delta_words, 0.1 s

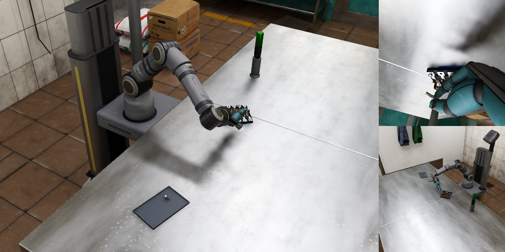R 216 878 1234, 75 -14 65, -14 93 35, 0, tips 12 31 104, 13 49 105, 6 37 60. Base. Camera 949, 1 61 79, 100 -1 0

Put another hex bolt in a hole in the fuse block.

R right 1 away 2 tipaway 7 cw 7 tipleft 8t499502500i500498499m500500500
